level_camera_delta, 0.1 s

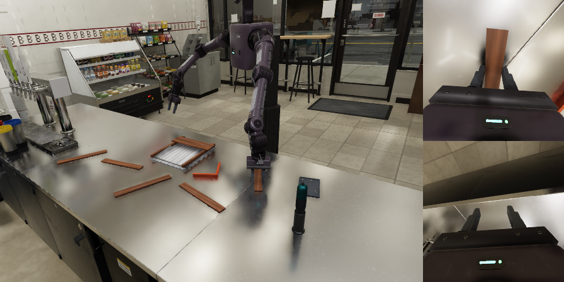R -355 636 2010, -34 94 -5, 65 19 -74, 60. L 186 732 1110, 0 100 0, -99 0 13, 37. Base. Camera 751, -2 42 91, 100 6 0

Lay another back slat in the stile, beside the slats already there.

R500500500 L500486500500500500490 B500500500
